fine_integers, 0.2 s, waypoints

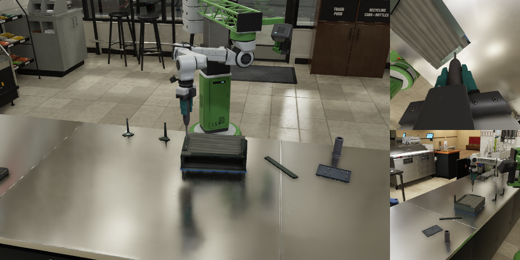R 698 -441 277, 0 1 -100, 62 -79 0, 32. Base. Camera 2193 -877 965, -85 27 -45, 31 95 -1
69784,-44073,27655,-29660,-10227,-88,3214,0,0,0

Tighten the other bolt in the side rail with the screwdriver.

70706,-44548,27887,-29521,-10812,-124,22,-22,-8,1
